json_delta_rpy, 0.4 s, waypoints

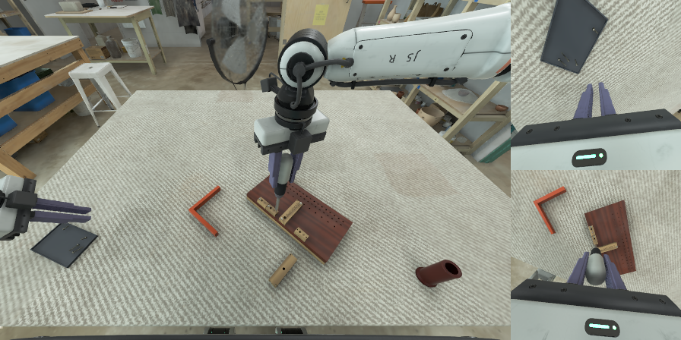R 428 -64 211, 0 0 -100, 34 -94 0, 34. L 401 493 81, 34 -28 -90, 90 37 23, 15. Base. Head 0 48. Camera 149 0 553, 67 0 -74, 0 -100 0

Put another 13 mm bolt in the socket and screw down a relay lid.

{"right": {"position": {"x": 0.1, "y": 0.2, "z": 1.3}, "grip": 0.00}, "left": {"position": {"x": 2.6, "y": 71.9, "z": -12.4}, "rotation": {"roll": -5.1, "pitch": 7.8, "yaw": 33.5}}}
